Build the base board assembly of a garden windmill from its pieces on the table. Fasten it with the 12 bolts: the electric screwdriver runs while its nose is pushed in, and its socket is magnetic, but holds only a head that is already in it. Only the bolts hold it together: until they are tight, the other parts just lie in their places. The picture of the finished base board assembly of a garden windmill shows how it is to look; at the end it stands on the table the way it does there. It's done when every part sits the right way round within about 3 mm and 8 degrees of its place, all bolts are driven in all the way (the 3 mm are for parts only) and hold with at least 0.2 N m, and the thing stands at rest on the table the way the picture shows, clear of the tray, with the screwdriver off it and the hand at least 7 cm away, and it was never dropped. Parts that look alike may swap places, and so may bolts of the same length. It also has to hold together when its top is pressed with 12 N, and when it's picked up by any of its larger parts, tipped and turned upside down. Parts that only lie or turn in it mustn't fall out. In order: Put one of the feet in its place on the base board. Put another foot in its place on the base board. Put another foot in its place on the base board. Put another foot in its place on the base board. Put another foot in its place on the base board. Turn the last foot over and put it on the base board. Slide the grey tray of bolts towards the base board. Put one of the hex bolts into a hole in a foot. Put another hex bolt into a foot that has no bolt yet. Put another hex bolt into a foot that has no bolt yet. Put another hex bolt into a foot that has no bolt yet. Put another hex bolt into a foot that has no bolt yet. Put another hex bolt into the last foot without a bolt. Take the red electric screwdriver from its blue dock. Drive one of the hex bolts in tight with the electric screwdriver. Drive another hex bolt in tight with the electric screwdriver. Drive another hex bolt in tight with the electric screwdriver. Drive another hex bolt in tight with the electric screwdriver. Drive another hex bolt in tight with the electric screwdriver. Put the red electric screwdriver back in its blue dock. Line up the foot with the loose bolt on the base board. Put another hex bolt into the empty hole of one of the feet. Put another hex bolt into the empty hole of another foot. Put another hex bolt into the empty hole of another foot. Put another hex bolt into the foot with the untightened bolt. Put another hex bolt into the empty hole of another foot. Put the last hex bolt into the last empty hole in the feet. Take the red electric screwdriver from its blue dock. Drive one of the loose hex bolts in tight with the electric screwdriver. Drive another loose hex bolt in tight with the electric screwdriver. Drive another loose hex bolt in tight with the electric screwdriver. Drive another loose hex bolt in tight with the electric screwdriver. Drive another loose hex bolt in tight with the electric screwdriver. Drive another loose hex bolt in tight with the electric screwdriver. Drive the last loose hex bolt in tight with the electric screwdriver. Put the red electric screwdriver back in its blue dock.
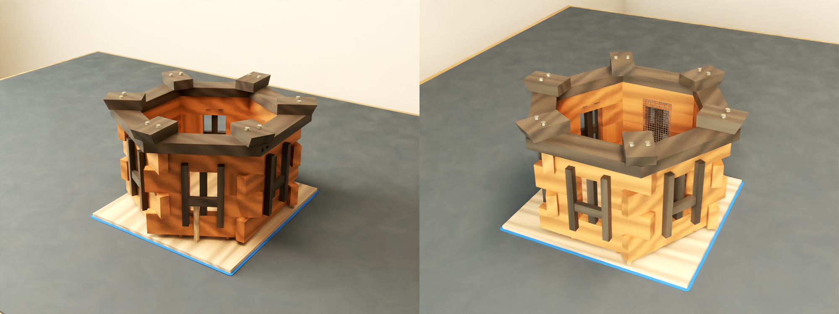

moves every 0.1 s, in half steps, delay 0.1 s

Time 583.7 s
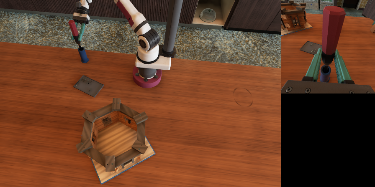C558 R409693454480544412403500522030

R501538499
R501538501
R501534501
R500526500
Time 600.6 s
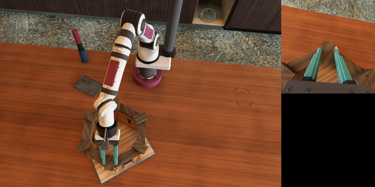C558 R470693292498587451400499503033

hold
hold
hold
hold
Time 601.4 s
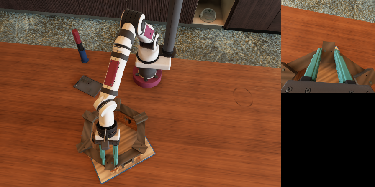C558 R470693292498587451400499503033

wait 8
R500502500
R500506500
R501508499
R501506499
R500504500500500500519
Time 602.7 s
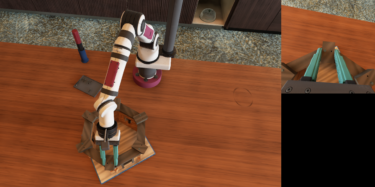C558 R470694292498587451400499503033

hold
hold
hold
hold
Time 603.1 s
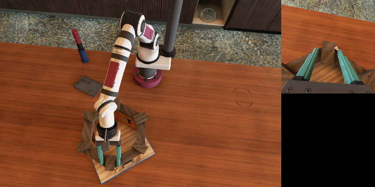C558 R470694292498587451400499503052

hold
hold
hold
hold
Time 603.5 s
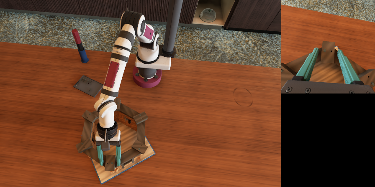C558 R470694292498587451400499503052

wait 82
R500496500
R500484503
R499468511
R497460527497504500500
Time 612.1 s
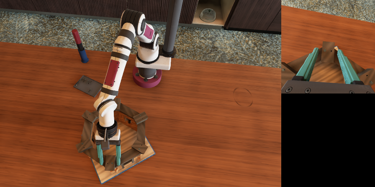C558 R470692293498587451400499503052

R493460546494506500500
R483472571492508499500
R473482591492510499500
R467490599492510499500
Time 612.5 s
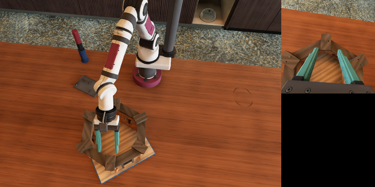C558 R468685304495584446400499508052

R459496598493510501500
R452500596493510501500
R449504593493510501460
R446506593493508501500
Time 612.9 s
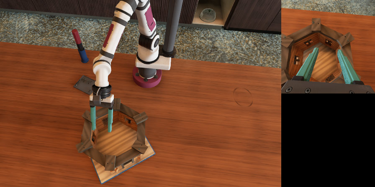C558 R460684324491580441401500515052

R445510592496508501500
R442514591496510501500
R442518591493510501500
R445520592493510501500
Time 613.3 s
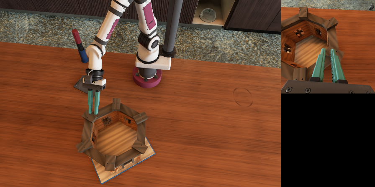C558 R448685343487576437402501521012

R446524590493512501500
R449530590496512501500
R452536591496510501500
R458540591493510501500
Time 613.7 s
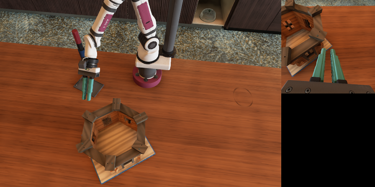C558 R437691364482572432404502528012

R462544590493512501500
R468550590494512502500
R476556588494510502500
R484560587493512501500
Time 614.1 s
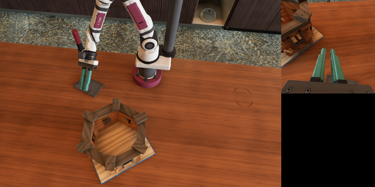C558 R431699380477567430406503534012

R488564586493512501500
R494568583494512502500
R497572578496510501500
R500572567494510500500
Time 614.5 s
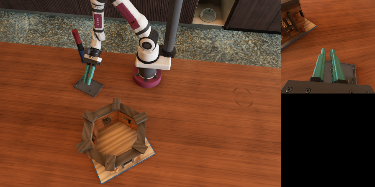C558 R429713397471562427409505541012

R504568553494510500500
R502558530497508500500
R501546513500506500500
R498526504500504500500
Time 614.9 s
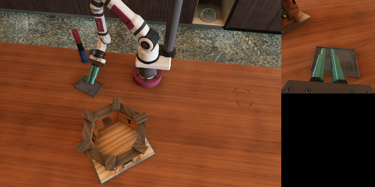C558 R429726406467559426411507545012

hold
R500502500
hold
hold
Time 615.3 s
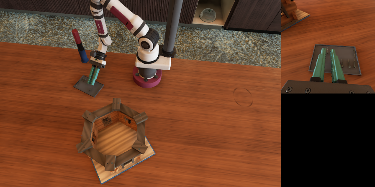C558 R429728406466559427412507546012

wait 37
R498504494
R494510487
R494514484
R494516484
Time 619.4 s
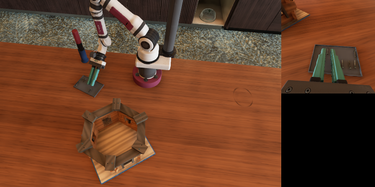C558 R428729404466559427412507546012

R495516488
R498518491
R499516496
R501514499
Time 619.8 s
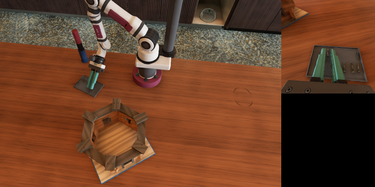C558 R427733402466559426412507546012

R500510500
R499508501
R500506500
hold
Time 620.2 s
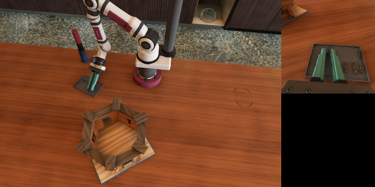C558 R427735402466558426412507546012

R500504500500500500488
R500504500
hold
hold
